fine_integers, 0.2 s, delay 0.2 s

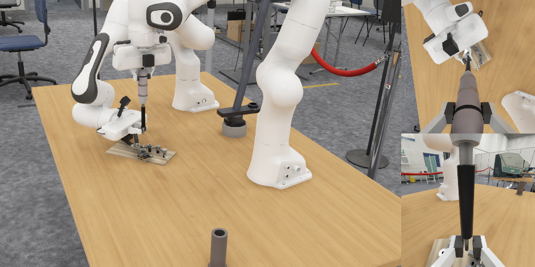R 422 85 873, -64 77 -2, 77 64 0, 12. L 416 92 1069, 0 -1 -100, -98 -18 0, 33. Camera 856 1509 1522, -39 -83 -41, -91 41 4
42238,8491,87264,-6984,-14777,-6791,1187,41560,9160,106926,24071,-20115,63,3258

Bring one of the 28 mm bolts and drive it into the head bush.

42800,7740,87311,-6986,-14760,-6771,2365,41599,9192,106913,24098,-20134,29,0
